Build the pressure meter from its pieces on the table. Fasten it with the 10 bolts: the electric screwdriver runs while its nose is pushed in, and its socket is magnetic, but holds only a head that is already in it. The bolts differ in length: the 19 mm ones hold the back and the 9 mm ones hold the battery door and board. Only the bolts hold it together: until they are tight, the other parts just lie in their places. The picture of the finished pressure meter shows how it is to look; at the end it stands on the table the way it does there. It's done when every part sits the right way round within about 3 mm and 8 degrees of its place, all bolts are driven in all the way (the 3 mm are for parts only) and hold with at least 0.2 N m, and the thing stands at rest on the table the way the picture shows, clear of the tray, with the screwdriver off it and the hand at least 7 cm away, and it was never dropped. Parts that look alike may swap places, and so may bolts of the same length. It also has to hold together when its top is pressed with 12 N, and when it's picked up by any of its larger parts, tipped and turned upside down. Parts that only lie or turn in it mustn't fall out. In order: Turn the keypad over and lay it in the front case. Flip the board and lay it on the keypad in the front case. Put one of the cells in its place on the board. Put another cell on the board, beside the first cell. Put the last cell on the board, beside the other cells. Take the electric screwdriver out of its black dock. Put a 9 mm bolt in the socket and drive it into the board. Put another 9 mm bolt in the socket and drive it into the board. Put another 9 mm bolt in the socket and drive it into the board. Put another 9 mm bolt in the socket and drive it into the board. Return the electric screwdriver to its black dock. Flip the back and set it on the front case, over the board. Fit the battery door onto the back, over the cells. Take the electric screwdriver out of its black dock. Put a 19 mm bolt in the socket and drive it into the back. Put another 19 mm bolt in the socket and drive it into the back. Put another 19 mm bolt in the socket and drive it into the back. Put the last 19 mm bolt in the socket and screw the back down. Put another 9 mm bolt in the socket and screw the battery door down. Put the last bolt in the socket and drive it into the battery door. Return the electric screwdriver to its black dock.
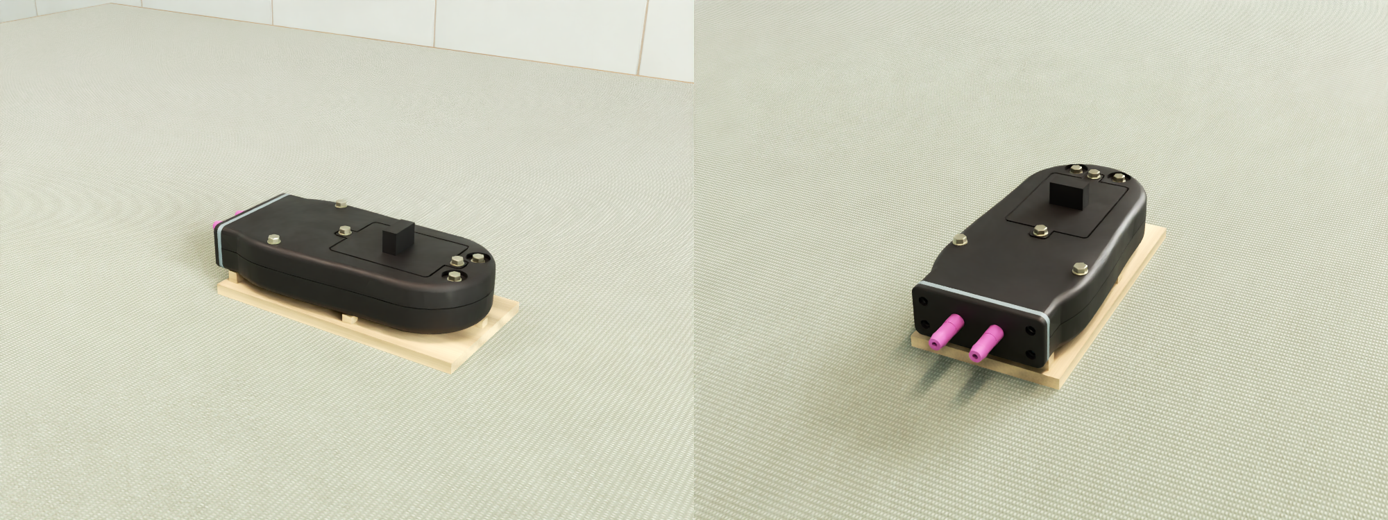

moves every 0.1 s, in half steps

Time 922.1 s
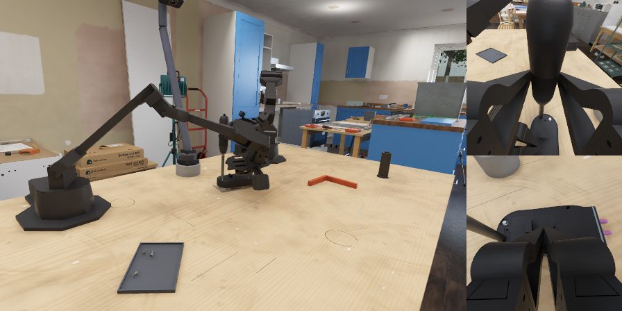C514 R513574482467566568589498545000 L499540473422531446443498582032

hold
L502560511
hold
hold
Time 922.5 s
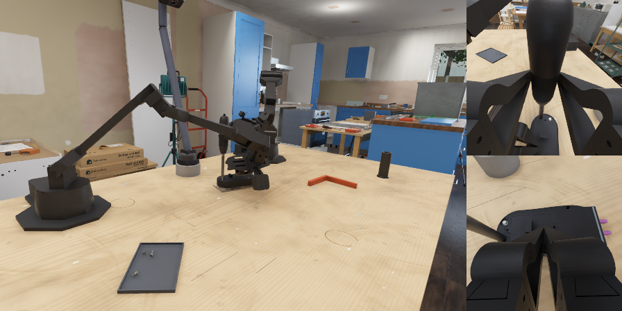C514 R513574482467566568589499545000 L499540473422531446443498582032

hold
hold
hold
L502560511
